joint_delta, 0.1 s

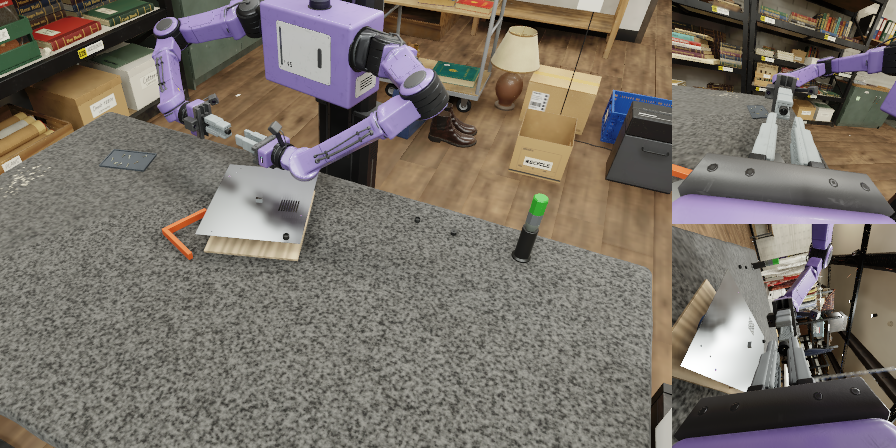R joints 65 61 91 113 10 -45 -11, 433 -34 194, 0 100 -1, -1 1 100, 16. L joints 105 53 44 113 51 -53 52, 432 40 195, 0 -100 0, -100 0 0, 23. Torso joints 701. Base. Camera 1252 941 919, -62 -45 -65, -60 80 1

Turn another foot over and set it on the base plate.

R494474500500499530482495 L499500501499501499499500 B500500500
